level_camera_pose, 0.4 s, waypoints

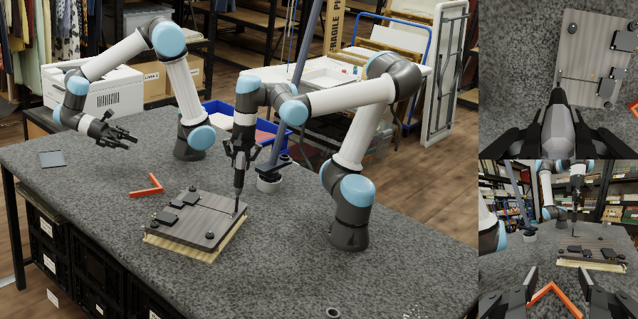R -337 835 1751, 95 23 -23, -24 -1 -97, 60. L 75 781 1548, 0 100 -2, -97 1 23, 32. Camera 1032, 4 44 90, 100 -9 0
R416709688595523477476499403060 L519695637500600498403501523032

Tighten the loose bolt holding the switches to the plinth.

R416709688595522477477498403060 L519696637501600498403501524022
